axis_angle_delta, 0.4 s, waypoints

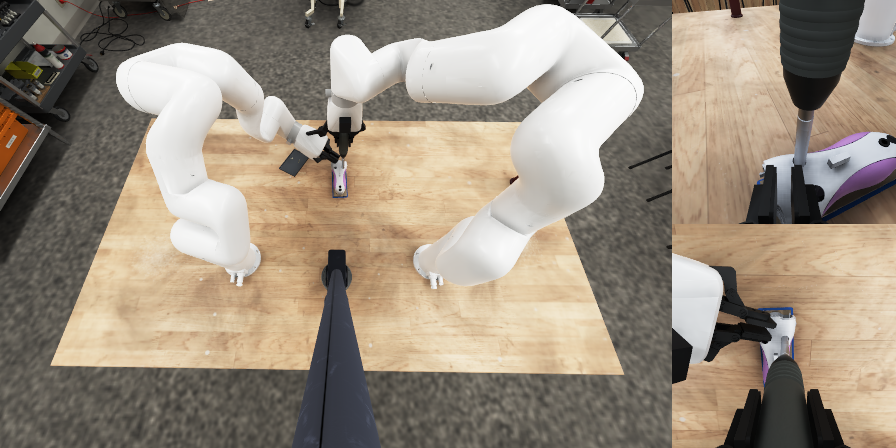R 423 -18 199, -1 0 -100, 1 -100 0, 32. L 454 22 67, -31 -85 -42, -94 34 0, 10. Camera -104 1 782, 36 0 -93, 1 -100 0

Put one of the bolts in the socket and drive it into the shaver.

right position: 0.0 0.0 -0.3; gripper: 2.0
left position: 0.0 0.0 0.0
